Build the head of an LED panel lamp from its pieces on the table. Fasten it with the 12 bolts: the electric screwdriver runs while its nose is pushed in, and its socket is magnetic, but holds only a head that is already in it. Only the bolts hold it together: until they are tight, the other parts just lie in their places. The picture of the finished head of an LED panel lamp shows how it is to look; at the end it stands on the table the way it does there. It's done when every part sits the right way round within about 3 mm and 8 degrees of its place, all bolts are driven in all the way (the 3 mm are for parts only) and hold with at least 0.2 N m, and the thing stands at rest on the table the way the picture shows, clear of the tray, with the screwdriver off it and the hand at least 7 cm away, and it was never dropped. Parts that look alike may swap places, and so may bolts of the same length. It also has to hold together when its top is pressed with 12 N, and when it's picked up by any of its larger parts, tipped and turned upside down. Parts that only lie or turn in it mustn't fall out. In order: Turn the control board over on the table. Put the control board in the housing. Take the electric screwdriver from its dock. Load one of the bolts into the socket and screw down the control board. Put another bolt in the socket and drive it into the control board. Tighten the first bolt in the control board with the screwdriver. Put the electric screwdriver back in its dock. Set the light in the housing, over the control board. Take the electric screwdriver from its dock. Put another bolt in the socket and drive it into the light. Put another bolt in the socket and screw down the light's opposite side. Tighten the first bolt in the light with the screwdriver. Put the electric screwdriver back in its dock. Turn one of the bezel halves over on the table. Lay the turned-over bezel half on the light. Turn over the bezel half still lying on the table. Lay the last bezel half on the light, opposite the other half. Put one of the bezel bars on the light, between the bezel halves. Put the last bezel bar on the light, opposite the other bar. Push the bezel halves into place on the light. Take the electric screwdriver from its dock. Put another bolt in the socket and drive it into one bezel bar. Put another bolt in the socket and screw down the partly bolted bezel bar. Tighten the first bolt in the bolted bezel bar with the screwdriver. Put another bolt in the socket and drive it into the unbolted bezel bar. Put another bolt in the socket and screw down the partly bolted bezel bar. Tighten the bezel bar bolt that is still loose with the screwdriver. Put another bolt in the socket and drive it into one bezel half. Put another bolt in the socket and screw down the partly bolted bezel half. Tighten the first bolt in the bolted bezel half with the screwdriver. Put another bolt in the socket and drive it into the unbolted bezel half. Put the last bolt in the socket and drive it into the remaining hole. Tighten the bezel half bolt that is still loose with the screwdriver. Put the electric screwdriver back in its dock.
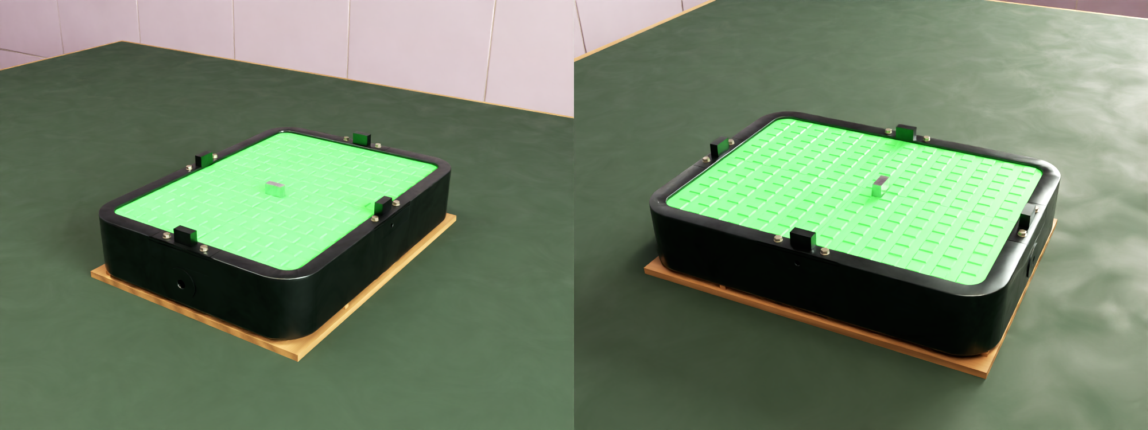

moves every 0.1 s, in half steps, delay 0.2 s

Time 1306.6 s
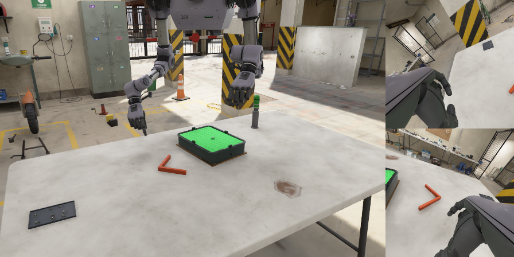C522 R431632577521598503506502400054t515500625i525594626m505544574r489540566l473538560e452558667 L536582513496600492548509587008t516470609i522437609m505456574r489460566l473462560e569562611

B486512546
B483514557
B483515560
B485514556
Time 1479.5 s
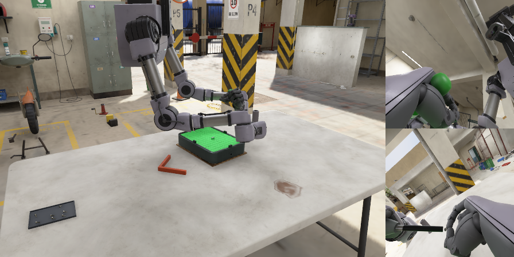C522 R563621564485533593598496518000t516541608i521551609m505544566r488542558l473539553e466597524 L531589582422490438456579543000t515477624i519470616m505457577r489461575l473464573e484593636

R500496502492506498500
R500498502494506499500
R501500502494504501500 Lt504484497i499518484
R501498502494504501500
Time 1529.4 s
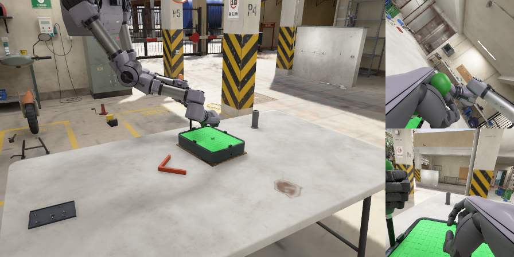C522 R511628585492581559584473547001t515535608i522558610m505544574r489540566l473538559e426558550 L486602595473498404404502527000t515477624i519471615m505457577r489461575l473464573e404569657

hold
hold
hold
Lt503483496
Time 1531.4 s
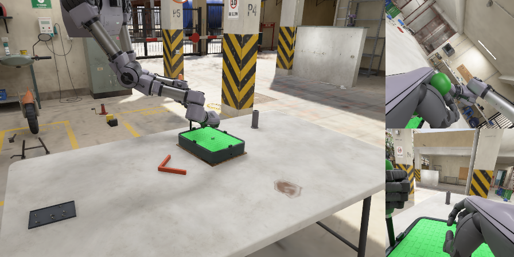C522 R512628585492580559584473547001t515535608i522558610m505544574r489540566l473538559e426558550 L486603595473498404404501527000t515477623i519471615m505457577r489461575l473464573e403569657

R500474502e500474500 L500478502e505474503
R501472502e502470500 L501472502t504483497e506470501
R502484500 L502482500i499516486
hold
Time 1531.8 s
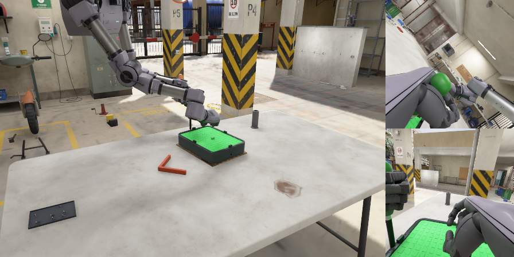C522 R512624585492580559584473547001t515535608i522558610m505544574r489540566l473538559e426554550 L486600595473498404404502527000t515477623i519471615m505457577r489461575l473464573e404565658

hold
L500498500
R500500500
L500498500
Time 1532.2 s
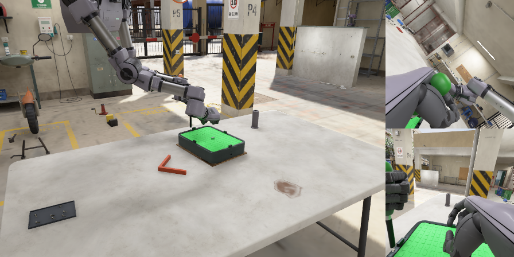C522 R512623585492580559584473547001t515535608i522558610m505544574r489540566l473538559e426553550 L486598595473498404404502527000t515477624i519471615m505457577r489461575l473464573e404565658

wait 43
Li499516486
hold
hold
hold
hold
hold
hold
hold
hold
hold
hold
hold
R498500500 L500498500
R497500497 L500492500
R487504493498500500500 L498486500499502498500
R474508481494500499500 L496478499497504495500
R456514471490500498500 L494470501494508490500
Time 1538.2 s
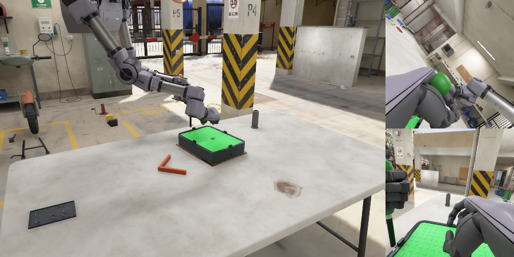C522 R511623584492581559584473547001t515535608i522558610m505544574r489540566l473538559e424554550 L486597595473497404404502527000t515477624i519471615m505457577r489461575l473464573e403565658

R438520458488500499500 L491464502491510487500
R427526451486498499500 L491460504487512487500
R423526446484498498500 L489458503485514484500
R423526446484498496500 L487458503485514484500
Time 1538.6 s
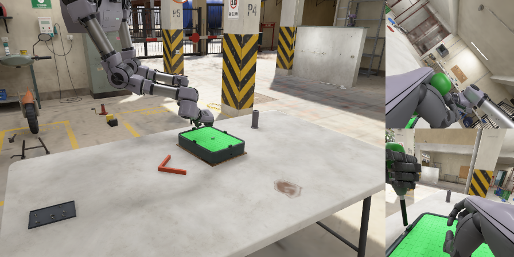C522 R500627577493585552584476550001t515535608i522558610m505544574r489540566l473538559e409561549 L484590595467493406406511533000t515477624i519471615m505457577r489461575l473464573e404565659

R422526442484498498500 L487458501486514482500
R420526441484498498500 L488460499486514482500
R420528441484498498500 L488458499485514484500
R417528443484498496500 L487458501485516484500
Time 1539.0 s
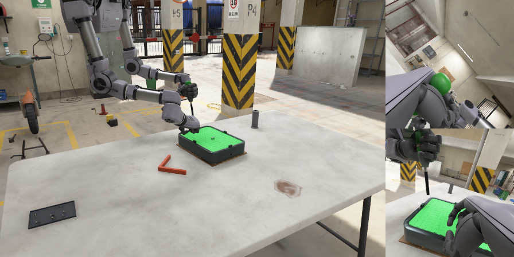C522 R483632565494591542583481553001t515535608i522558610m505544574r489540566l473538559e392565544 L480582596456488411412526539000t515477624i519471615m505457577r489461575l473464573e408564660

R418526447484500496500 L485460501485516484500
R420524448484500498500 L488460499485514484500
R418526447484498498500 L488458499484514482500
R419526445484498498500 L488458499484514482500
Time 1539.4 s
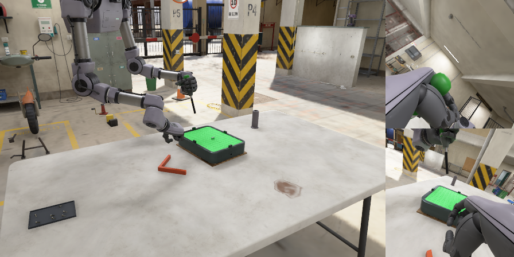C522 R466638552496595530582485556001t515535608i522558610m505544574r489540566l473538559e375565539 L477573596445483418420540545000t515477624i519471615m505457577r489461575l473464573e411564659

R419526443484498498500 L487458501486514482500
R421528446484498498500 L487460501485514484500
R421530446483500496500 L487456501483516484500
R421530446483500496500 L489454502485516484500i499517485
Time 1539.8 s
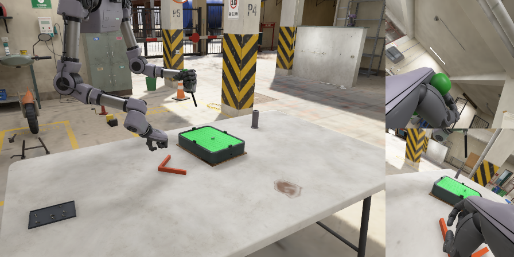C522 R448644540497598519581491558001t515535608i522558610m505544574r489540566l473538559e361561532 L474564597436482426431555547000t515477624i519471615m505457577r489461575l473464573e415563657

R424528447484498498500 L487458501485514484500
R426526447486498499500 L487458501486514482500i499516486
R436522451486500497500 L488462499487512485500
R449518463488500497500 L491468502489510487500
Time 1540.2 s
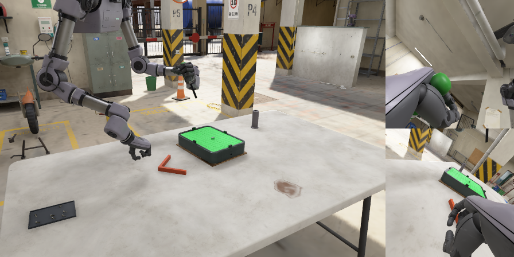C522 R431650529499600507580497559001t515535608i522558610m505544574r489540566l473538559e349556525 L471555597426481435443568546000t515477624i519471615m505457577r489461575l473464573e418562655

R473510483 L495484503
R495504497
hold
hold
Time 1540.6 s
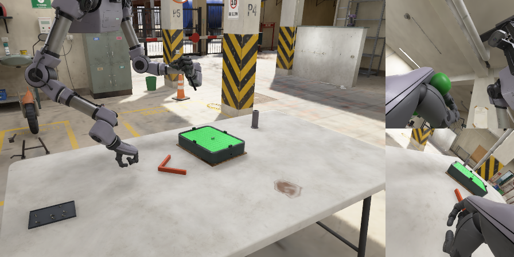C522 R423653522501600500580499559001t515535608i522558610m505544574r489540566l473538559e345553523 L469550598421483441450574545000t515477624i519471615m505457577r489461575l473464573e419561653

hold
L500498500
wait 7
B498496500
B493488499
B487479498
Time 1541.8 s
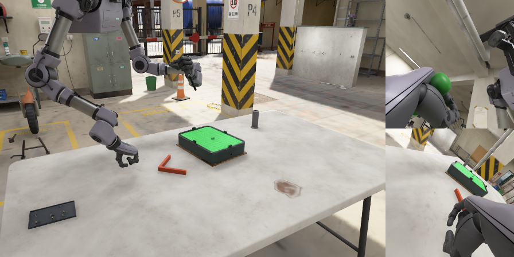C522 R423653522501600500580499559001t515535608i522558610m505544574r489540566l473538559e345553523 L469550598421483441450574545000t515477624i519471615m505457577r489461575l473464573e419561653

L497500495 B482470496
B478463496
B474456496
B471450495
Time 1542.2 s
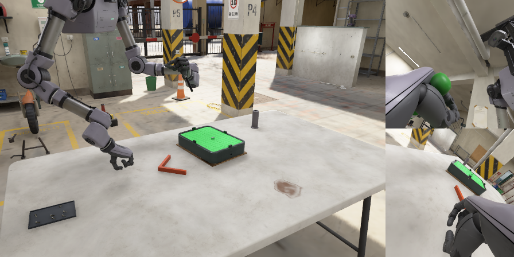C522 R415653513501600500581499559001t515535608i522558610m505544574r489540566l473538559e336553512 L462550588421483441450574545000t515477624i519471615m505457577r489461575l473464573e411561642

B467445494
B465442494
B465442494
R501500502 B465441494
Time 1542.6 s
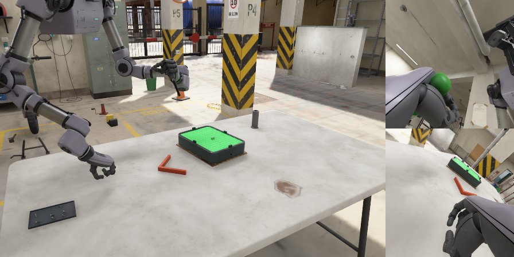C522 R399653491501600500582500558001t515535608i522558610m505544574r489540566l473538559e319553491 L446550566420483443451574546000t515477624i519471615m505457577r489461575l473464573e396561620

B465441494
B467444494
B470449494
B473455495
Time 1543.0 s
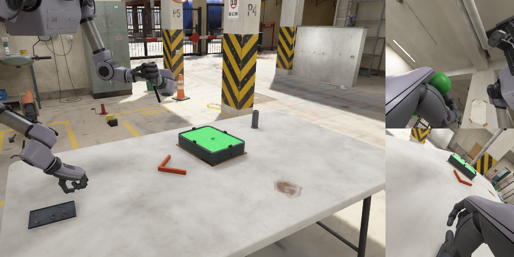C522 R379653467501600500583499556001t515535608i522558610m505544574r489540566l473538559e299553469 L428550541419483444452574547000t515477624i519471615m505457577r489461575l473464573e379561596

B477462496
B481468497
B486476497
B491485498
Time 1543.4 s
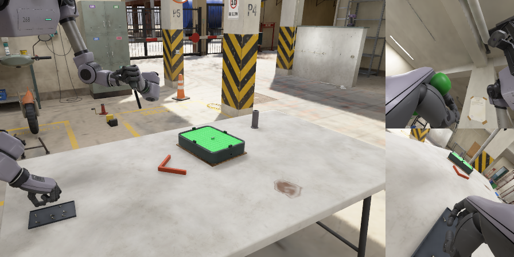C522 R364653450501600500584499555001t515535608i522558610m505544574r489540566l473538559e286553454 L414550523418483445453574547000t515477624i519471615m505457577r489461575l473464573e367561580

B496494499
hold
hold
hold
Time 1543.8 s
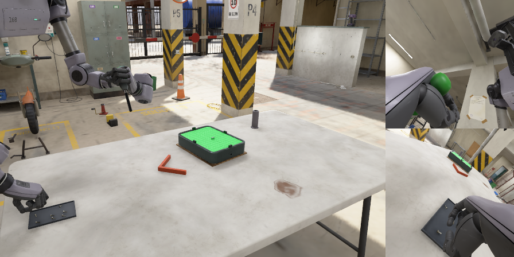C522 R359653445501600500584499555001t515535608i522558610m505544574r489540566l473538559e282553451 L410550518418483446453574548000t515477624i519471615m505457577r489461575l473464573e364561576

Li499517485
hold
Li499516486
hold
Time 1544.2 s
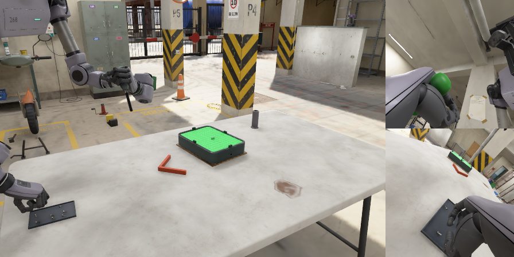C522 R360653445501600500584499555001t515535608i522558610m505544574r489540566l473538559e282553451 L410550518418483446453574548000t515477624i519471615m505457577r489461575l473464573e364561577

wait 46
R500502500
R498508501
R498514501
R495518503 Li499516485
R495518503
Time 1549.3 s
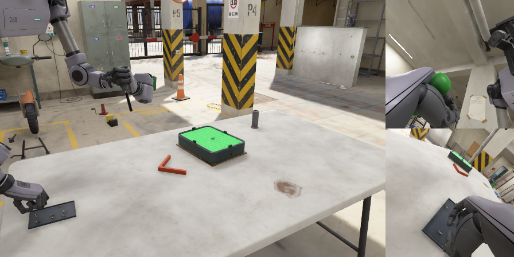C522 R359655446501600500584499555001t515535608i522558610m505544574r489540566l473538559e283554451 L410550518418483446453574548000t515478624i519471615m505457577r489461575l473464573e364561577

Li499517485
hold
hold
Li499516486
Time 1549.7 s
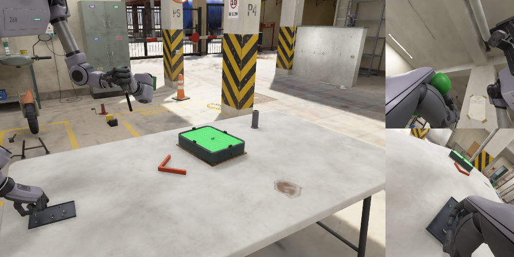C522 R359657446501600500584499555001t515535608i522558610m505544574r489540566l473538559e284554452 L410550518418483446453574548000t515477624i519471615m505457577r489461575l473464573e364561577

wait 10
R502502500500496502500
R502504500500490502500
R502506500497482503500
R502510500495474505500
R504512501497476505500
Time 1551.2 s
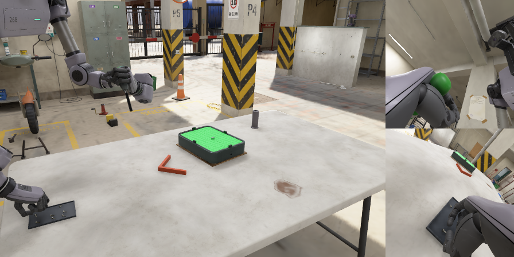C522 R359658446499600499580501561001t515535608i522558610m505544574r489540566l473538559e286555452 L410550518418483446453574548000t515477624i519471615m505457577r489461575l473464573e364561577

R504514501497484503500
R500512500498492501500
R498508501
R498504500
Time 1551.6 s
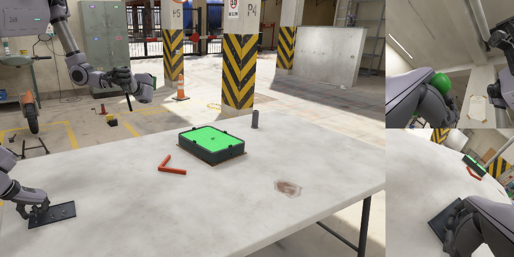C522 R359661446497600496571505570001t515535608i522558610m505544574r489540566l473538559e290557452 L410550518418483446453574548000t515477624i519471615m505457577r489461575l473464573e364561577

R500502498
hold
hold
hold
hold
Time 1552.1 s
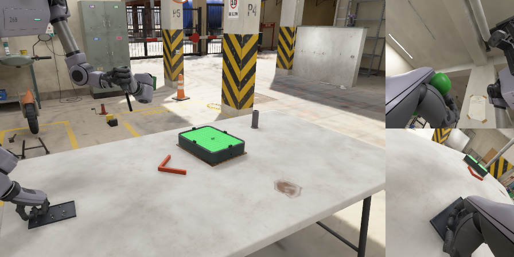C522 R359661446497600496571505570001t515535608i522558610m505544574r489540566l473538559e291557452 L410550518418483446453574548000t515478624i519471615m505457577r489461575l473464573e364561577

hold
hold
hold
R500502500
hold
hold
R502502500
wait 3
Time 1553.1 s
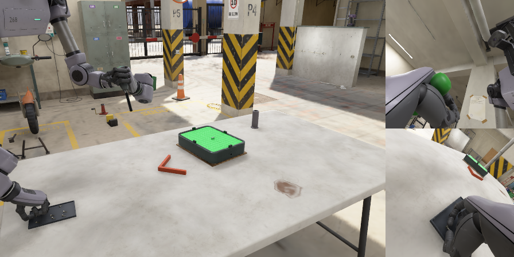C522 R359662446497600496571505570001t515535608i522558609m505544574r489540566l473538559e291557452 L410550518418483446453574548000t515478624i519471615m505457577r489461575l473464573e364561577

Ri500501500
hold
hold
hold
Rt500499501
Ri500501501
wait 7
Lt505482496
Rt500503500i500497500
Rt500505500i500495500
Lt504483496i499517485
Rt500504500i500495500
R500494500t500504500i500496500
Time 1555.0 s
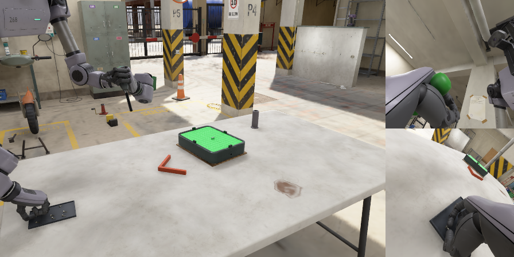C522 R359662446497600496571505570000t516538608i522554609m505544574r489540566l473538559e291557452 L410550518418483446453574548000t515477624i519471615m505457577r489461575l473464573e364561577

Rt500501500i500499500 Li499516486
R500504500t501501498i500498498m500500499r500500499
Rt501503497i500496496m500500497r500500497l500500497
hold
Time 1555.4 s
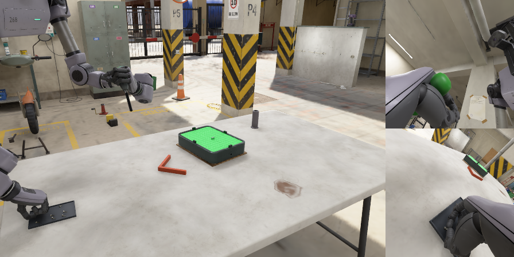C522 R359661446497600496571505570000t515540609i521552610m505544574r489540566l473538559e291557452 L410550518418483446453574548000t515477623i519471615m505457577r489461575l473464573e364561577

Rt501505498i500496498m500500497r500500497
Rt501504498m500500497r500500497l500500498
Rm500500497r500500497l500500498
Rt501503499m500500497r500500497l500500498
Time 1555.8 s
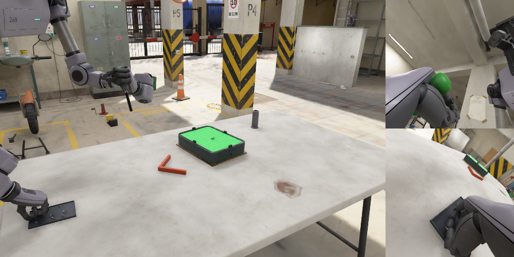C522 R359662446497600496571505570000t515541608i521552609m505544571r489540562l473538556e291557452 L410550518418483446453574548000t515477623i519471615m505457577r489461575l473464573e364561577

Rm500500497r500501497l500501498
Rm500500497l500501498
Rm500500497r500501498l500501498
Ri500496497m500500497r500501498l500501498
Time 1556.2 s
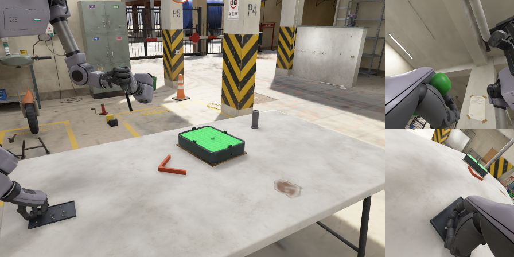C522 R359662446497600496571505570000t515541607i521552609m505544567r488541558l473539553e291557452 L410550518418483446453574548000t515477623i519471615m505457577r489461575l473464573e364561577

R500500500m500501498
R500498500i500496498r500501499
R500494500t501502499r500501500
R502488500m500500501r500500501l500500501
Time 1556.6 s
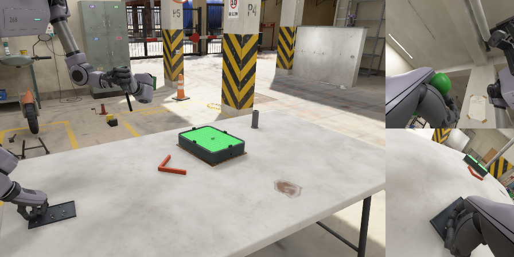C522 R359662446497600496571505570000t515541607i521552609m505545563r488542556l472540551e291557452 L410550518418483446453574548000t515477623i519471615m505457577r489461575l473464573e364561577

R500482500m500499502r500500502
R498478500t501503499
R498478500
R502482499
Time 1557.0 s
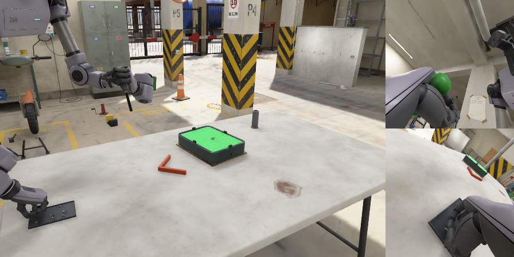C522 R359659446497600496571505570000t515541608i521551609m505544565r488542557l472540552e288556452 L410550518418483446453574548000t515477623i519471615m505457577r489461575l473464573e364561577

R502490499
R500496500
hold
Rl500499501 Li499517485
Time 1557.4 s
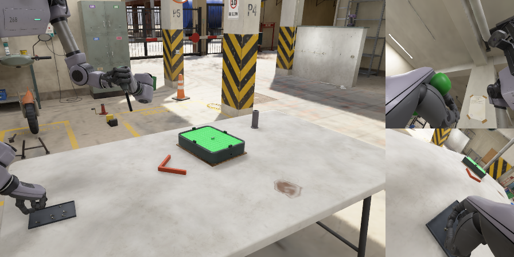C522 R359655446497600496571505570000t515541608i521551609m505544565r488542558l472540552e287555451 L410550518418483446453574548000t515477623i519471615m505457577r489461575l473464573e364561577

hold
Ri500496497 Lt503483497i499516486
hold
hold
hold
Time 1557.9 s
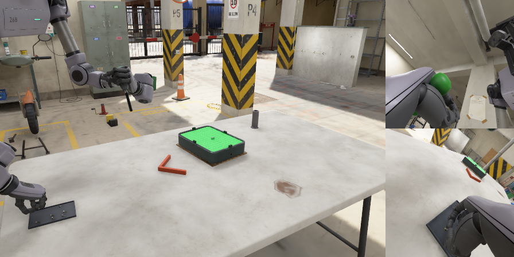C522 R359655446497600496571505570000t515541608i521551609m505544565r488542558l473539553e287555451 L410550518418483446453574548000t515477624i519471615m505457577r489461575l473464573e364561577

hold
hold
Lt504483496
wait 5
R504494501502500500500
R508486502503500503500
R517474506507502504500 L499500498
R530466513513506505500 L499500496
R543460519520508509500 L498500493502498499500
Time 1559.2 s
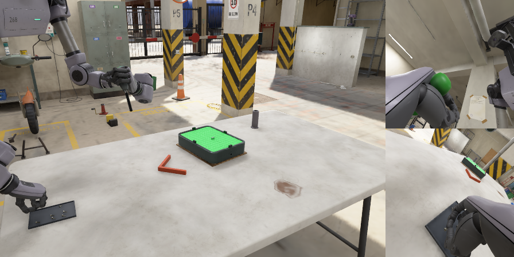C522 R360653446496600498571504570000t515541608i521551609m505544565r488542558l473539553e287555450 L410550518418483446453574548000t515477623i519471615m505457577r489461575l473464573e364561576

R558456522526510512500 L498502493
R566456526530512513500 L498502493
R567458531532512514500 L498502493502498499500
R567458529534512514500 L498502491
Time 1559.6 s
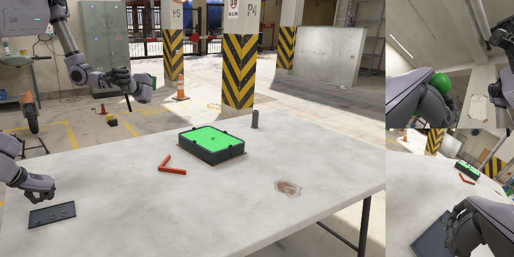C522 R370645451489598514575499566000t515541608i521551609m505544565r488542558l473539553e294557447 L410550517418483445452574548000t515477623i519471615m505457577r489461575l473464573e363562576

R570456527534512514500 L498504491
R570454527532512514500 L498502491502498499500
R567456531532512514500 L496502493
R566458535534514514500 L496504493502498499500
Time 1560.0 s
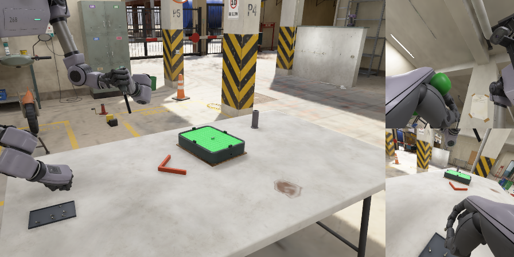C522 R384635458482590539581492557000t515541608i521551609m505544565r488542558l473539553e307560445 L409551515419484444452573548000t515477623i519471615m505457577r489461575l473464573e362562575

R570458535534514514500 L498504491502498499500
R570460534532512514500 L500502492
R572460532534512514500t501502500 L498502493502498499500
R569462529534514514500 L498502493
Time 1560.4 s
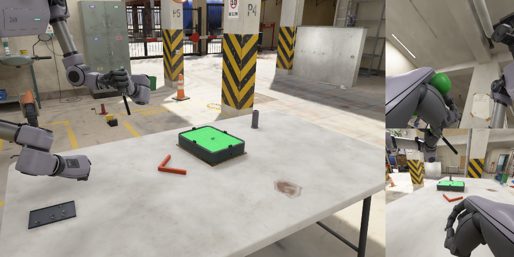C522 R398625466478576561588488547000t515541608i521551609m505544565r488542558l473539553e320561446 L408552513420484443451572549000t515477623i519471615m505457577r489461575l473464573e361562574

R567462531532514514500 L496502493502498499500
R566460533532512514500 L496502491i499516485
R564460534532512514500 L498504491502498499500
R566458533532514514500 L498504491i499517485
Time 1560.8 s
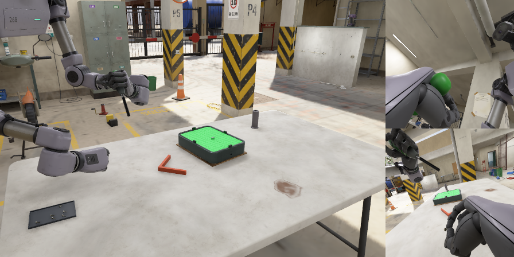C522 R413616474478557579593487535000t515541608i521551609m505544565r488542558l473539553e333561448 L408553511420485441451572549000t515477623i519471615m505457577r489461575l473464573e360562573

R566458533532514514500 L498502493
R564460532532512514500 L498502493502498499500
R562460532532512514500 L498502493i499516486
R553464527526512512500 L497502495502500499500
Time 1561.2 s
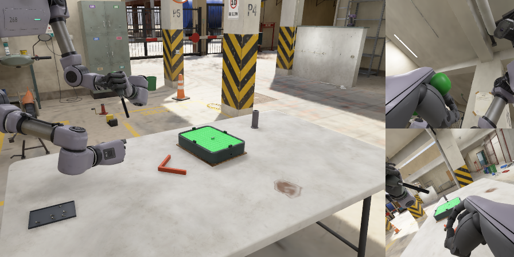C522 R427606481481534592597490524000t515541608i521551609m505544565r488542558l473539553e345559451 L407554510421486441450571549000t515478623i519471615m505457577r489461575l473464573e359562572

R546472523522510510500 L498502493502500499500
R531482516515506506500
hold
L498500500
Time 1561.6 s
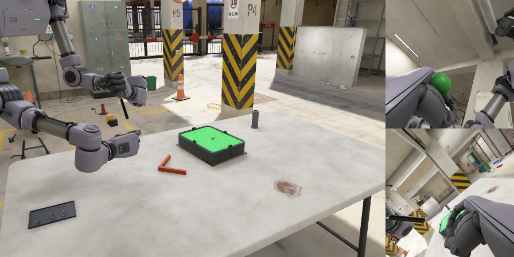C522 R438599487486514598599494515000t515541608i521551609m505544565r488542558l473539553e353557453 L406554508421486440450571550000t515478623i519471615m505457577r489461575l473464573e358562571

hold
hold
hold
hold
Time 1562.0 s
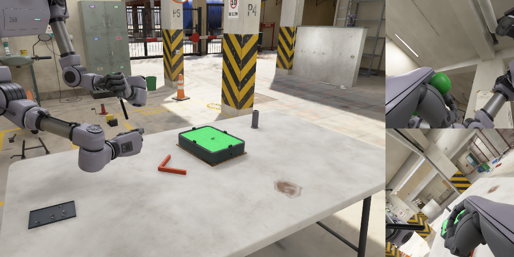C522 R439598487486513598599494515000t515541608i521551609m505544565r488542558l473539553e353557453 L406554508421487440450571550000t515478623i519471615m505457577r489461575l473464573e358562571

hold
hold
hold
hold
hold
hold
L500498500500500500500
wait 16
R500498502502502499500
R498494510508510492500
R492488515516520483500
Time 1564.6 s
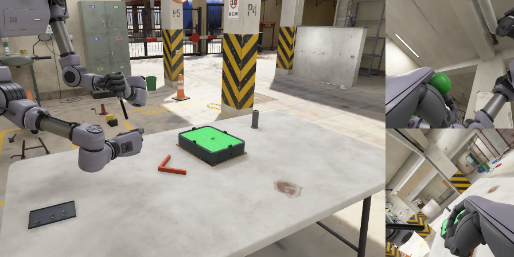C522 R439598487486513598599494515000t515541608i521551609m505544565r488542558l473539553e353557453 L406554508421486440449571550000t515478623i519471615m505457577r489461575l473464573e358562571

R486484517524528479500
R485484511524532479500
R489486503518528484500
R494492501510516492500
